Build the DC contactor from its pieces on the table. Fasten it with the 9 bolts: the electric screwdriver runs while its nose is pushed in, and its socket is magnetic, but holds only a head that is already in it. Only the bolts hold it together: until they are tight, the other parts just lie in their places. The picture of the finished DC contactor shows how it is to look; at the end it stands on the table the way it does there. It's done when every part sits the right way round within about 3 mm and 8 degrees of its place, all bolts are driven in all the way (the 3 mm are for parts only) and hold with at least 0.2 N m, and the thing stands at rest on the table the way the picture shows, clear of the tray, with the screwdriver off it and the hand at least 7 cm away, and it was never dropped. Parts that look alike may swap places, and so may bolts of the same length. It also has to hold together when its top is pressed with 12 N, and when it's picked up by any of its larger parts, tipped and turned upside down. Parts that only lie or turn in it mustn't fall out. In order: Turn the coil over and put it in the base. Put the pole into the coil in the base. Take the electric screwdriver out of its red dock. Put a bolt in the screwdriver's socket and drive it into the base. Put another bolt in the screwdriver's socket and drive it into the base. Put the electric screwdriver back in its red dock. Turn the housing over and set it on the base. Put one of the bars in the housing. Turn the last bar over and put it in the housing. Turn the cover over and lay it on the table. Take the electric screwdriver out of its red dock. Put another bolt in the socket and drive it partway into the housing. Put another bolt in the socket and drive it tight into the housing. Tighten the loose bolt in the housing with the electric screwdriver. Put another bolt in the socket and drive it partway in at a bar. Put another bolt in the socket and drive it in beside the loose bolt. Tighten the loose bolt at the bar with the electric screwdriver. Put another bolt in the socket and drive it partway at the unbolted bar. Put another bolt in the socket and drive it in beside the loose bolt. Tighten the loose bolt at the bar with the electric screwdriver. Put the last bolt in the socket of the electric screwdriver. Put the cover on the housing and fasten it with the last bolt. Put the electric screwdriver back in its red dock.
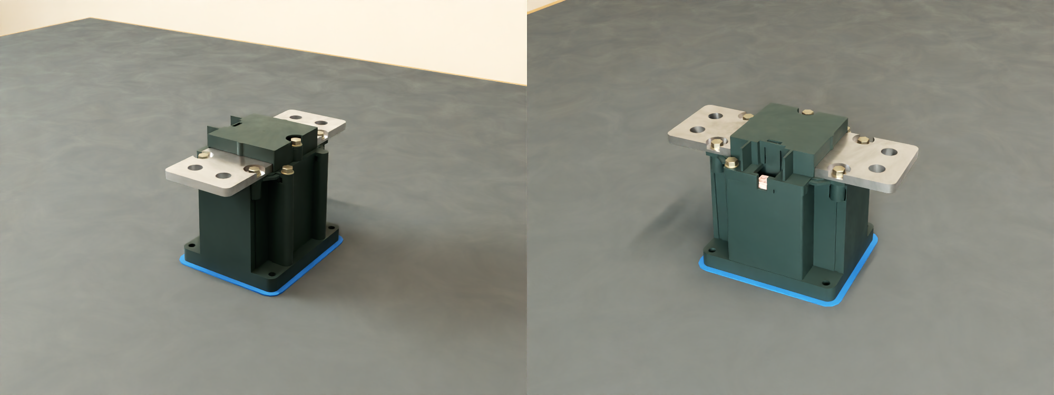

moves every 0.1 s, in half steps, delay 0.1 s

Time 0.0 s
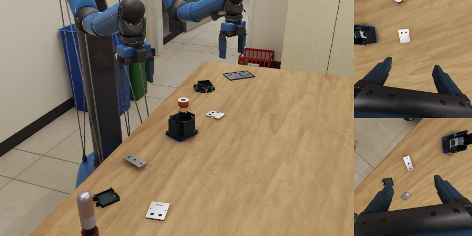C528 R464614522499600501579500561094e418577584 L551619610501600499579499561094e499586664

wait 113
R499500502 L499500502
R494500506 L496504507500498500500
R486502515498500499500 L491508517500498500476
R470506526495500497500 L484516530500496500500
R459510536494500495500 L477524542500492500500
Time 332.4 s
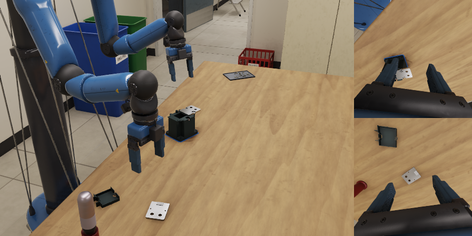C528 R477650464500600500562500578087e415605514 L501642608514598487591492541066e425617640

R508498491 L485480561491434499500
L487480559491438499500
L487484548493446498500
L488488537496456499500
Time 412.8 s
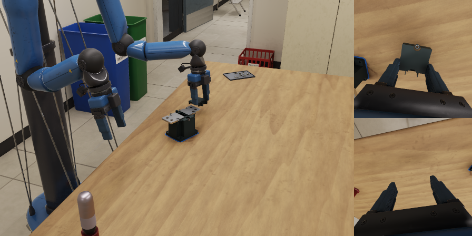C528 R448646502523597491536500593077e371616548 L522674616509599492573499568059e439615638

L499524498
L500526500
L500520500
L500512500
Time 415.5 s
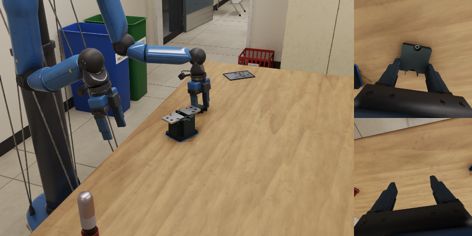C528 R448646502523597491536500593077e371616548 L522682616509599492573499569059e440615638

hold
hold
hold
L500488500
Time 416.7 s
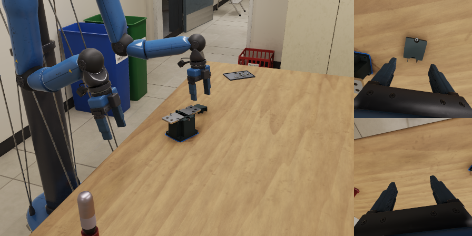C528 R448646502523597491536500593077e371616548 L521667616509599492573499569075e439615638

hold
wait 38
R500498494
R499496484500504500500
R499492469501508502490
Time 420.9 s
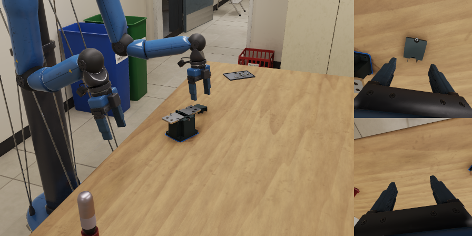C528 R448645501523597491537500593077e372617548 L521667616509599492573499569075e439615638

R497488451502512501500
R498484432502518501500
R497480415503522503500
R497476403502524506500
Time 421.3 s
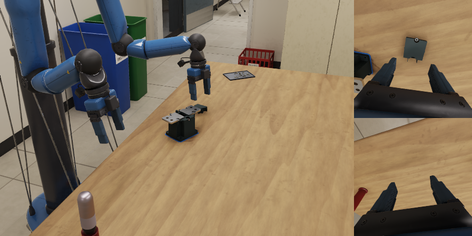C528 R447643491521597490545499589077e378617544 L521667616509599492573499569075e439615638

R496474397502524506500
R494476397503524503500
R496476399503524503500
R496474399501526504500
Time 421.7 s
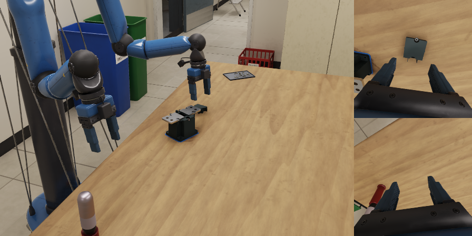C528 R446637466516598490563498578067e393615526 L521667616509599492573499569075e439615638

R494474397501526504500
R492476398501524504500
R492476400501524504500
R492474400501526504500
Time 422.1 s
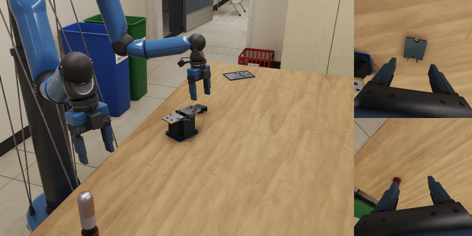C528 R445632443511599489576498564067e401608508 L521667616509599492573499569075e439615638

R496474399501526504500
R498476406503522503500
R497480421502518501500
R496484440501514502500
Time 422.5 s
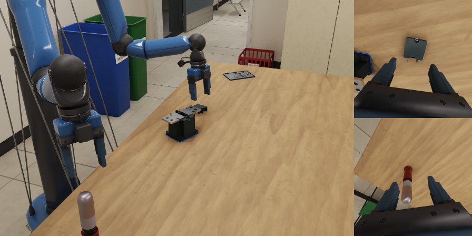C528 R444627424507599490586499551067e405600495 L521667616509599492573499569075e439615638

R498488461499510502500
R497492478498506501500
R499496490
hold
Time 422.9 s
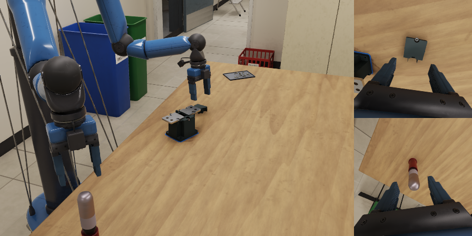C528 R443625414505599490590500544067e407594487 L521667616509599492573499569075e439615638

R501500502500500500500
R501500502
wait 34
R501502496
R505508488
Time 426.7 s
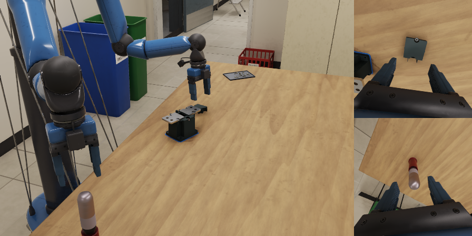C528 R443625414505599490590500543067e407594487 L521667616509599492573499569075e439615638

R509522483
R512536478
R511548480
R509556487
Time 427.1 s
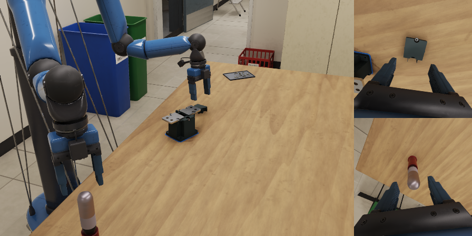C528 R445631409505599490590500543067e408592485 L521667616509599492573499569075e439615638

R506562492
R503562495
R503556495
R503546495
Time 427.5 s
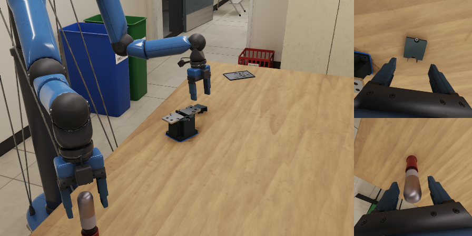C528 R446643408505599490590500543067e408592485 L521667616509599492573499569075e439615638

R501530496
R499516498
hold
R500500500
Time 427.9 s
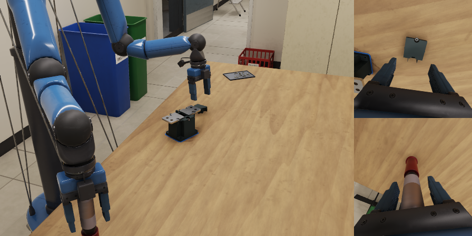C528 R447651407505599490590500544067e408591484 L521667616509599492573499569075e439615638

hold
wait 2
R500500500500502500460
R500500500500502500460
R501498502500500500460
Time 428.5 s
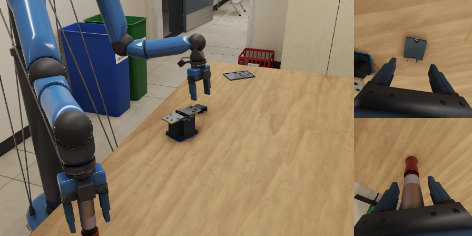C528 R447651407505599490590500543067e408591484 L521667616509599492573499569075e439615638

R501498502500498500460
R500500500500500500460
R500500500500500500490
R501500502500500500490
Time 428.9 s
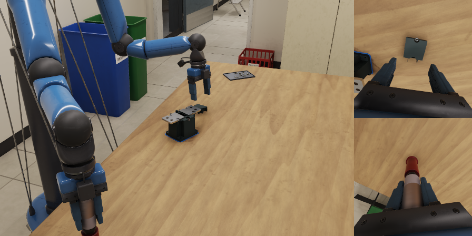C528 R446650407505599490590500543036e408591484 L521667616509599492573499569075e439615638

R502500501500500500490
R502500501500500500490
hold
hold
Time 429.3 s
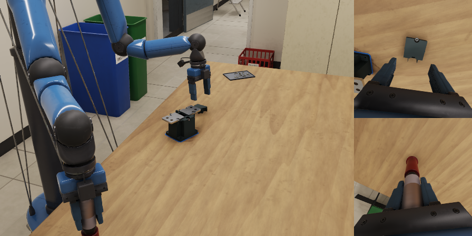C528 R446650407504599490590501543036e409591484 L521667616509599492573499569075e439615638

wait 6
R502498501
R501496502
R500486500
R500476500
R500462500
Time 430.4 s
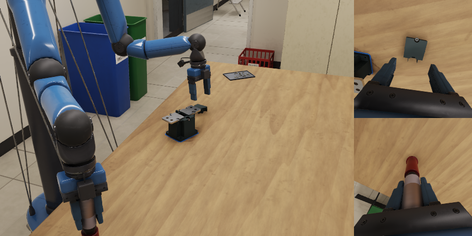C528 R447650407504599490590501543036e408591485 L521667616509599492573499569075e439615638

R499448502
R499436502
R501430502
R500426500
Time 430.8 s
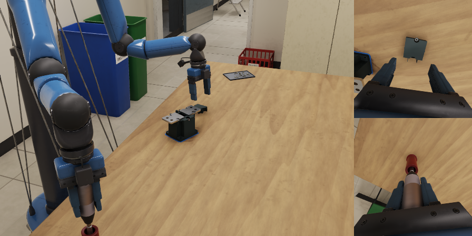C528 R447638407504599490590500543036e409591484 L521667616509599492573499569075e439615638

R500426500
R498434501
R501444502
R501458502
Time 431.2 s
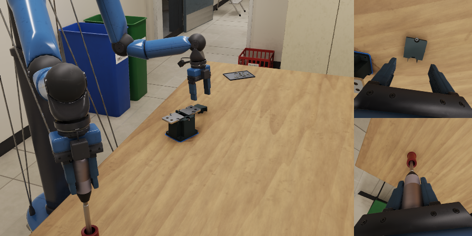C528 R447623407504599490590500543036e410588481 L521667616509599492573499569075e439615638

R500470500
R499482498
hold
R499496502
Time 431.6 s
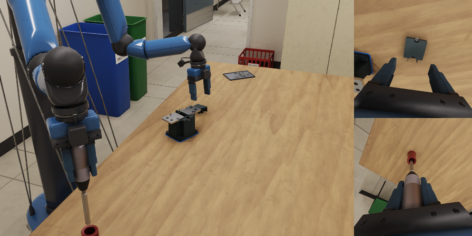C528 R447618407504599490590500543036e411586480 L521667616509599492573499569075e439615638

hold
hold
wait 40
R500496506499498498500 L500498506500498500500
R503494516499496496500 L500496515500494500500
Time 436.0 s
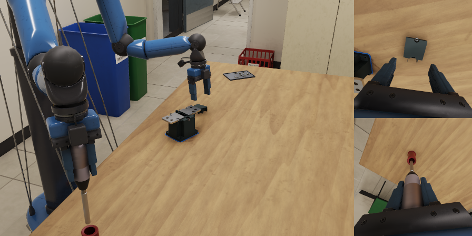C528 R447618407504599490590500543036e410586480 L521667616509599492573499569075e439615638

R503494530496494493500 L499494532501486502460
R506492548495490489500 L499490551501478502460
R508490569493484485500 L498488568501472502460
R511488584490480482500 L496486581501464504460
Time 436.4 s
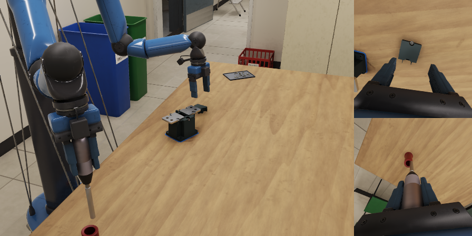C528 R448617415512598487587496549036e407595489 L521666624509599493563500578063e438615640

R514488594490478480500 L495482592501458504460
R515488598490478480500 L494478596501456504472
R515488598490476480500 L493478599501456504500
R516488600489476478500 L495480600501456504500
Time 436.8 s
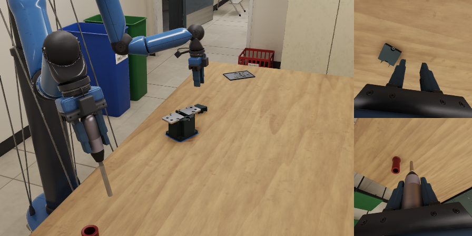C528 R451614436529594482577489563036e401607505 L520661645508600496535501594026e438615644

R517488602492478480500 L495482600501454504500
R517490604495478483500 L494482598501454504500
R517494604498476486500 L494482596501456504500
R515498602501476489500 L494484596502456506500
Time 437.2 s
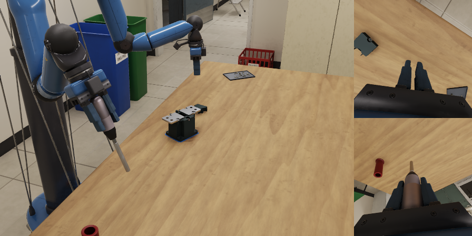C528 R455613458545587482562483576036e394614521 L519657667506600498501502600014e441614649

R513506603506476492500 L494482596502456506500
R511512605509476495500 L495482594501456504500
R511514605510478497500 L497482585503462503500
R510512608510478497500 L498484570503468503500
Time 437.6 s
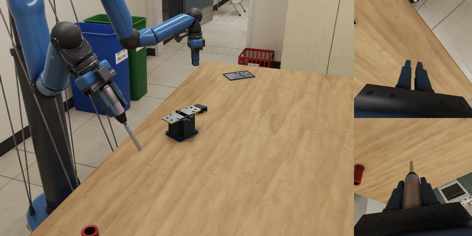C528 R458614481552585494547477585036e388616533 L518654688503600500467501595014e447612656

R509512606512476498500 L499488551501476502500
R511512603512476498500 L498492534501484502500
R508512594510480499500 L500496519502490501500
R506508580510484497500 L498498507
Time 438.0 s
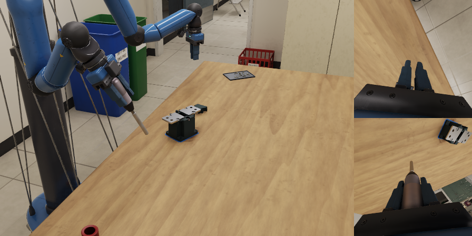C528 R460617504553585510532470590036e381617541 L518651698501600501452499588014e450610659

R504506560508486498500 L498498501500500500500
R502504539504490499500
R501502523504494499500
hold
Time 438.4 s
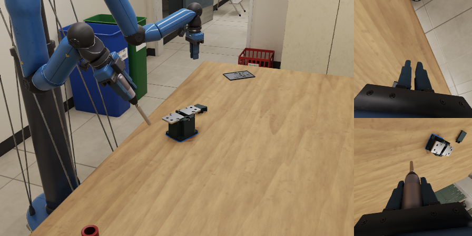C528 R461619515552583517524466591036e378617544 L518651699501600501452499588014e450610659

hold
hold
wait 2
B499503498
B497507495
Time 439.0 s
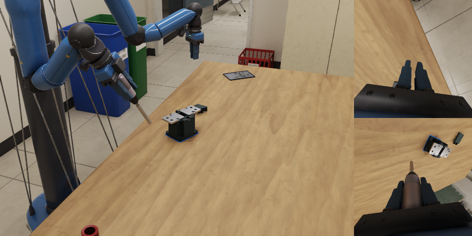C528 R461619516552583519523465591036e378617544 L518651698501600501452499588014e450610660

B496512492
B494516489
B493520486
B491525484
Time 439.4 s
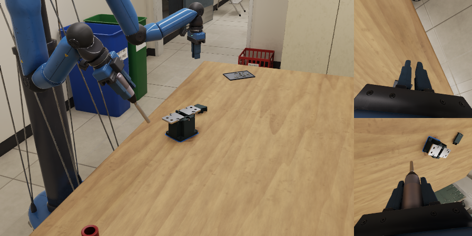C528 R458619520553583517525465590036e376617552 L521651701501600501454499589014e452610665

B490529481
B489532478
B488535476
B487538474
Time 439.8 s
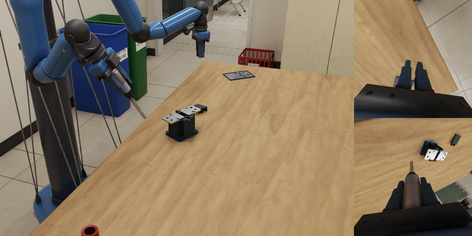C528 R455619528554583514530465589036e374617563 L526651705501600501459499591014e456610672

B486541472
B485543471
B485545470
B485546469
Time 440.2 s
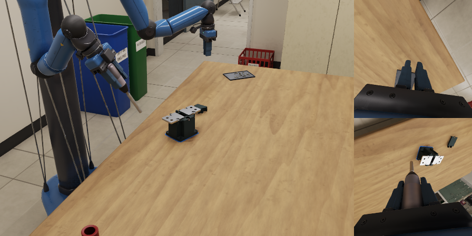C528 R449619543555583509538465586036e372617588 L537651712501600501468499595014e465610688

B484547468
B484547468
L500500500 B484547468
B484547468
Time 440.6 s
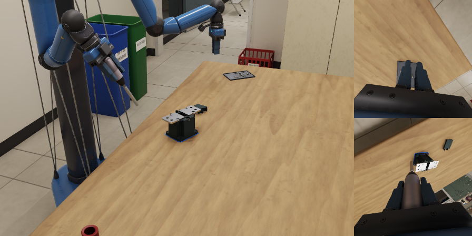C528 R445619557556583504546465582036e372617605 L548651718501600501476499597014e472610698

B484546469
B485545470
B485543471
B486541472
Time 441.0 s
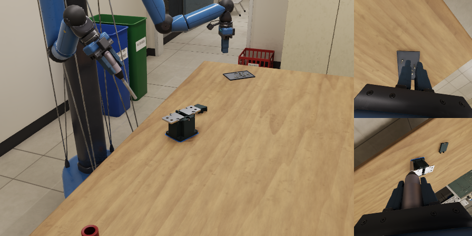C528 R441619575556583498554465576036e375617633 L561651724501600501487499599014e485610713

B487538474
B488535477
B489531479
B490527481
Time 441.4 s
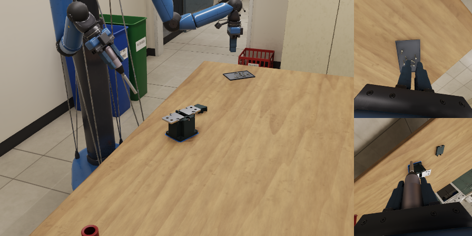C528 R441619588555583494560465572036e378617650 L571651727501600501495499600014e494610722

B492524484
B493520487
B494515489
B496511492
